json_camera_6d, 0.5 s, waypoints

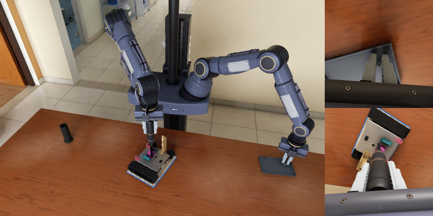R -51 94 982, 1 78 63, -100 2 -1, 32. L 588 252 1108, 1 78 62, 87 30 -39, 9. Base. Camera 915, -1 -78 -62
{"right": {"position": [-0.051, 0.094, 0.982], "rotation": [0.016, 0.627, -0.779, -1.000, 0.019, -0.006], "gripper": 0.032}, "left": {"position": [0.588, 0.252, 1.108], "rotation": [0.490, -0.548, 0.677, 0.872, 0.299, -0.389], "gripper": 0.009}, "base": [0.000, 0.000, 0.000]}

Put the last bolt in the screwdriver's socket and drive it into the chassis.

{"right": {"position": [-0.051, 0.098, 0.985], "rotation": [0.017, 0.624, -0.781, -1.000, 0.029, 0.002], "gripper": 0.000}, "left": {"position": [0.588, 0.255, 1.109], "rotation": [0.498, -0.548, 0.672, 0.867, 0.298, -0.399], "gripper": 0.000}, "base": [0.000, 0.000, 0.000]}
